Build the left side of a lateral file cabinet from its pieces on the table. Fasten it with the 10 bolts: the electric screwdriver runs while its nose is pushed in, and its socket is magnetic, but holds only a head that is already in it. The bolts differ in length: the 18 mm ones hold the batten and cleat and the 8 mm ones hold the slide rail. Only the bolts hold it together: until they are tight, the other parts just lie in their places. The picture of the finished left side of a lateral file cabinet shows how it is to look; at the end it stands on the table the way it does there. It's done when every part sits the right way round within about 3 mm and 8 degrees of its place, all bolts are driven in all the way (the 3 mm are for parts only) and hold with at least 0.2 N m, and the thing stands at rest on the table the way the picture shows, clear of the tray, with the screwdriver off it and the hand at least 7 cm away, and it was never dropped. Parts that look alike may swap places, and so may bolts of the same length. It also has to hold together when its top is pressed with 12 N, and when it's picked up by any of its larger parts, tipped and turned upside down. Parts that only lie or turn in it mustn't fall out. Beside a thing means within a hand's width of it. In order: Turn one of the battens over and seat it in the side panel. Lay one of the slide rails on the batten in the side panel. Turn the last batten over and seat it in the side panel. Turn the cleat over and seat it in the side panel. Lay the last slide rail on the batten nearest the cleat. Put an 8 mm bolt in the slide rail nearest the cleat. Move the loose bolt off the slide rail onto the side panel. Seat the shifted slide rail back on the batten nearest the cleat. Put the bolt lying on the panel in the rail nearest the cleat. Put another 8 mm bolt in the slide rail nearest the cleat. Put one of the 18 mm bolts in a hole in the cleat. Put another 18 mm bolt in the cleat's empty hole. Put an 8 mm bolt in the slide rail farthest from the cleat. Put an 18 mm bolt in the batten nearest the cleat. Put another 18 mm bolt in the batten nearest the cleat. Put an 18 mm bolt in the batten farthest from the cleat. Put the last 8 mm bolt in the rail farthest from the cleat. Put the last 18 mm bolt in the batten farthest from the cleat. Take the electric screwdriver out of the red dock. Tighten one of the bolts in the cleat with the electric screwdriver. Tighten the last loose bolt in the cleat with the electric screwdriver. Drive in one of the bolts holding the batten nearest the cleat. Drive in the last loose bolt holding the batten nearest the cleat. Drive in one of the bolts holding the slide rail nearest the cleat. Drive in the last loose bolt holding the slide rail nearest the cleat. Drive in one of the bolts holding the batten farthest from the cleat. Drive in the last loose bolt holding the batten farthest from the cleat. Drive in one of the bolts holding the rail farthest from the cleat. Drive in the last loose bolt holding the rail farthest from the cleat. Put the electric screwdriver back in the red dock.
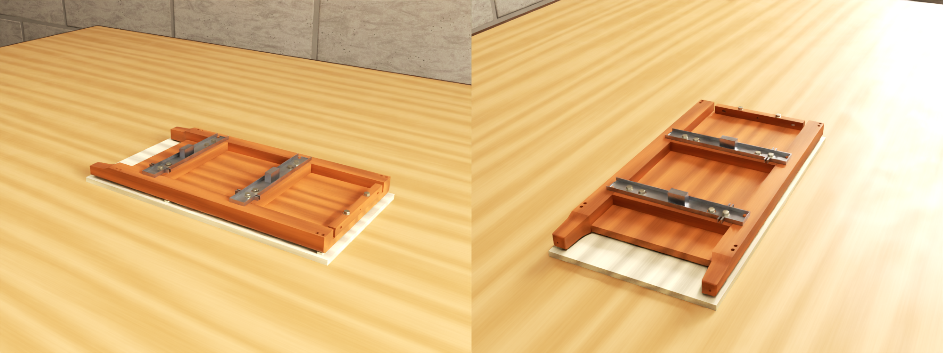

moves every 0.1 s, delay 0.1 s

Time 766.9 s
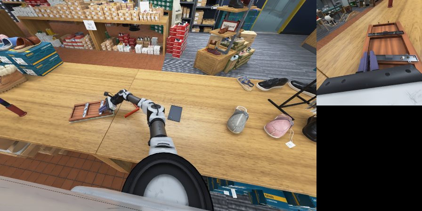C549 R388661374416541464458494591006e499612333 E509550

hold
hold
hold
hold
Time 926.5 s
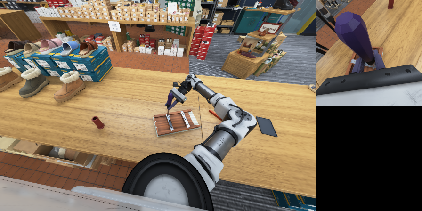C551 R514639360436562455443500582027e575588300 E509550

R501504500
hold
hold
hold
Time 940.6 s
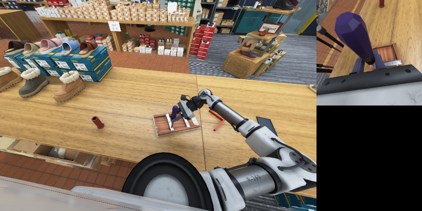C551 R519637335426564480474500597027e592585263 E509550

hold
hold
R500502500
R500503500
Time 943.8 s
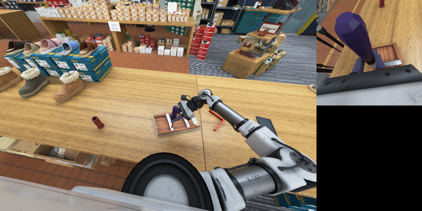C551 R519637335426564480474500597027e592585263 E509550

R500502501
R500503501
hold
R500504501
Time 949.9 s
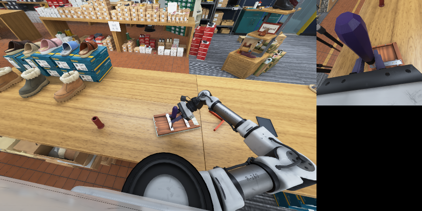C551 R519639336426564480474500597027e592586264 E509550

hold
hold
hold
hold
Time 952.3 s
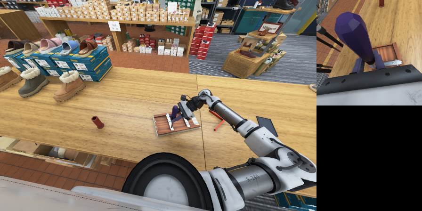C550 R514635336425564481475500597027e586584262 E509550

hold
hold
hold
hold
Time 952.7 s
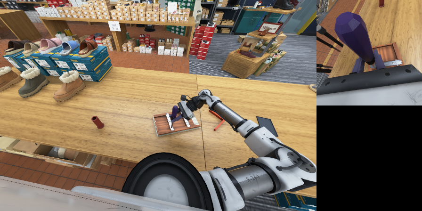C550 R514635336425564481475500597027e586584262 E509550

hold
hold
hold
hold
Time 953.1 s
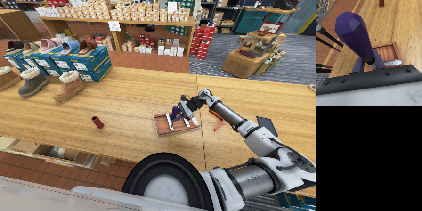C550 R514635336425564481475500597027e586584262 E509550

hold
hold
hold
hold
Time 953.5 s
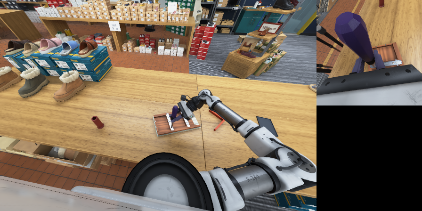C550 R514635336425564481475500597027e586584262 E509550

R502500501499500502500
R506499502498500505500
R510498503497500509500
R515498505496500513500
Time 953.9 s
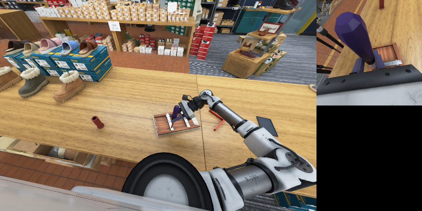C550 R515635337423561480475500597027e586585262 E509550

R518499506494500516500
R519500507494501517500
R517500506495501516500
R514500505496500514500
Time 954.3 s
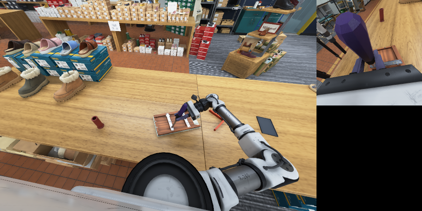C550 R523635339411538476476503597027e584595264 E509550

R510499504497500510500
R506497503498500506500
R504494501
R502493501500501500500
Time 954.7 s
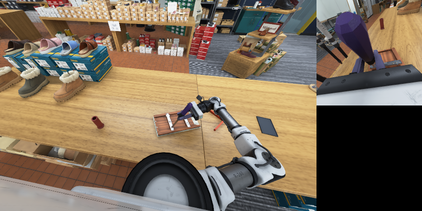C550 R527635340407525475475504597027e582600267 E509550

R505490502501503496500
R509487504501505491500
R516486506501509486500
R521489508502512482500
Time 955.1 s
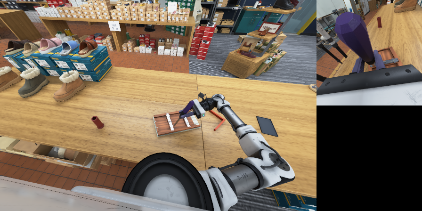C550 R529631341407531479479504598027e584596265 E509550

R525494510503515481500
R526500511504515481500
R523506510504514484500
R517509508503511488500
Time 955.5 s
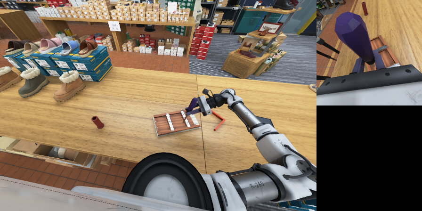C550 R539629346418557500502503600027e587584257 E509550

R510508504502507493500
R505506502
hold
hold
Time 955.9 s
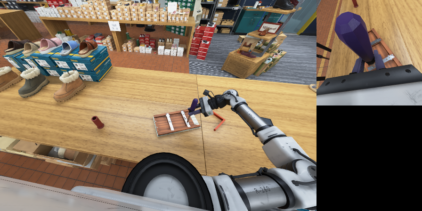C550 R543632347424564508510500599027e588580253 E509550

hold
hold
R500500500
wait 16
R501500500
hold
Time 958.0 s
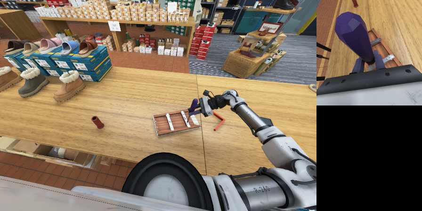C550 R543633348423564508510500599027e588581253 E509550

R501501500
R501502500
R501502500
R501501499
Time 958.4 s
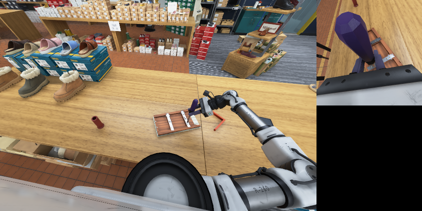C550 R543633348423564508510500600027e588581253 E509550

R500502500
R500503500
R500504500
R500504500
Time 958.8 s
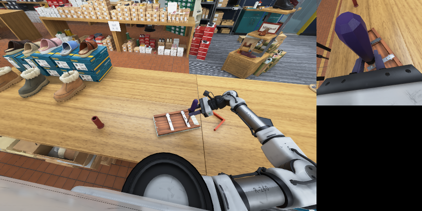C550 R543634348423564508510500600027e588581254 E509550

R500504500
R500504500
R500504500
hold
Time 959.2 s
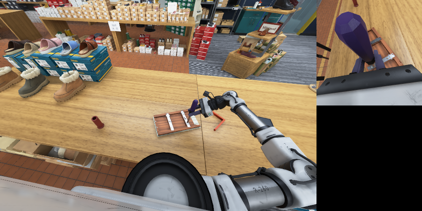C550 R543634347423563508510500600027e588582254 E509550

R500504501
hold
hold
hold
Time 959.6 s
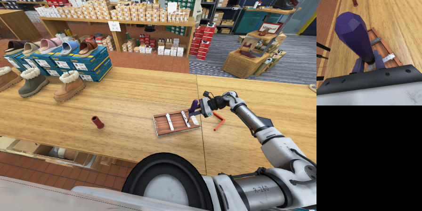C550 R543634348423564508510500599027e588582254 E509550

hold
hold
hold
hold
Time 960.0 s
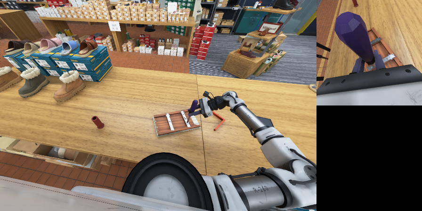C550 R543634348423563508510500600027e588582254 E509550

R501503500
R501504500
hold
hold
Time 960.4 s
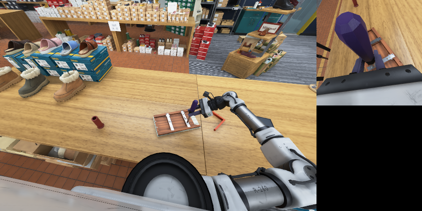C550 R543635348423563508510500600027e588582254 E509550

hold
R501504500
hold
hold
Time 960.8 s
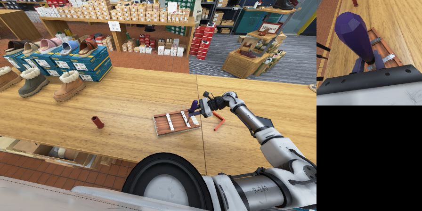C550 R543635348423563508510500600027e588582254 E509550

hold
hold
R501504500
hold
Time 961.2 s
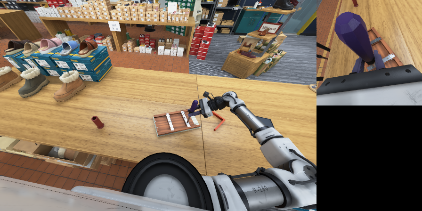C550 R543635348423563508510500600027e588582254 E509550

hold
hold
hold
hold
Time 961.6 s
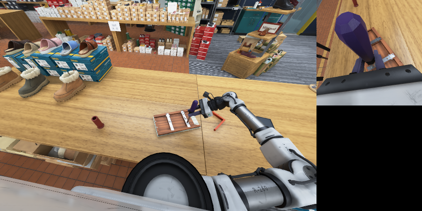C550 R543635348423563508510500600027e588583254 E509550

hold
hold
hold
hold
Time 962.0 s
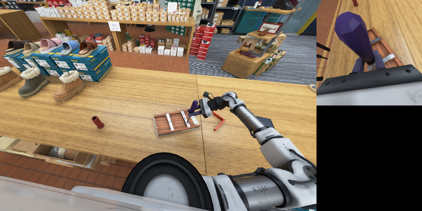C550 R543635348423563508510500600027e588583254 E509550

hold
R501504500
hold
hold
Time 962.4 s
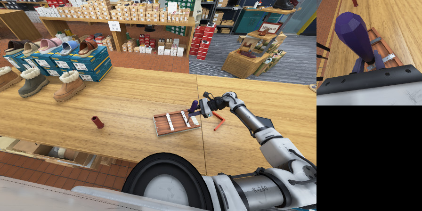C550 R543635348423563508510499600027e588583254 E509550

hold
hold
hold
hold
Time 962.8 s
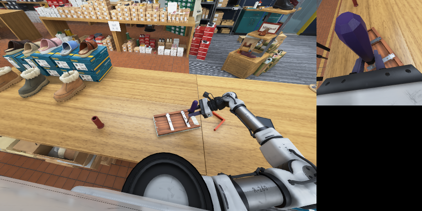C550 R543636348423563508510500600027e588583254 E509550

hold
hold
R501504500
hold
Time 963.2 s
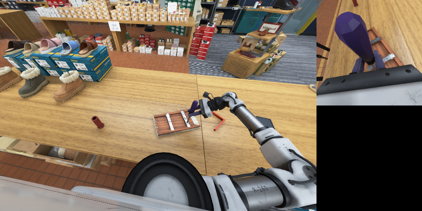C550 R543636348423563508510500600027e588583254 E509550

hold
hold
hold
hold
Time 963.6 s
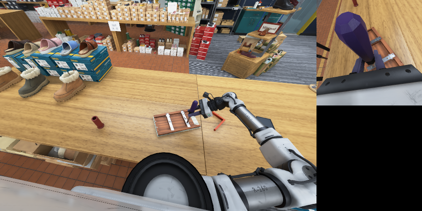C550 R543636348423563508510500600027e588583254 E509550

hold
R501504500
hold
hold
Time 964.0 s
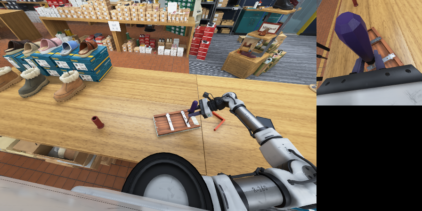C550 R543636348423563508510500600027e588583254 E509550

hold
R500503500
hold
R501503500
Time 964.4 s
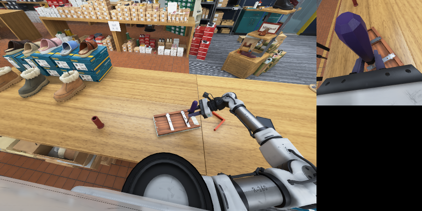C550 R543636348423563508510500599027e587583254 E509550

hold
R501504500
R500504500500501499500
R500503500
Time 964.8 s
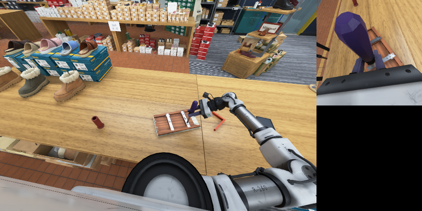C550 R543636348423563508510500600027e587583254 E509550

R501501500
R501500499
R501499499
hold
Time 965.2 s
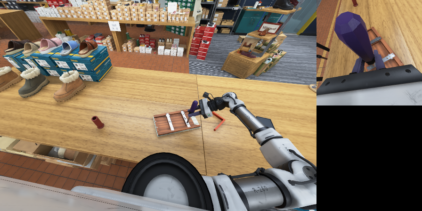C550 R543636347423563508510499599027e588583253 E509550

R501500499
hold
hold
hold
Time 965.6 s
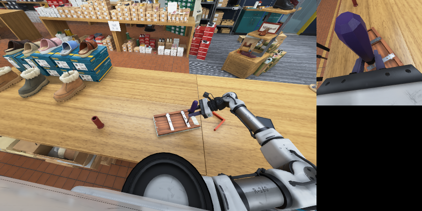C550 R543635347423563509510499599027e588583253 E509550

hold
hold
hold
hold
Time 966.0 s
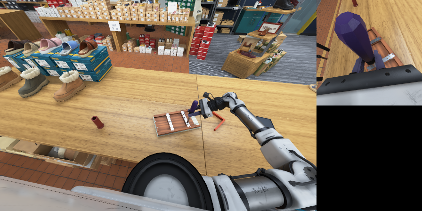C550 R543636347423563509510499599027e588583253 E509550

hold
hold
hold
hold
